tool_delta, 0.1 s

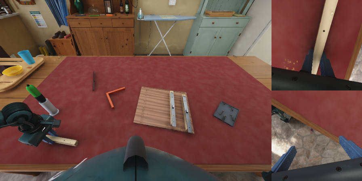R 490 432 60, 2 100 2, 72 -3 70, 110. L -386 505 188, 0 100 -1, -16 -1 -99, 18. Base. Head 0 45. Camera 524, 0 71 71, 100 0 0

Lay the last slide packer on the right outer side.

R500500500500500500500 L500500495500500500482 B500500500 E501500
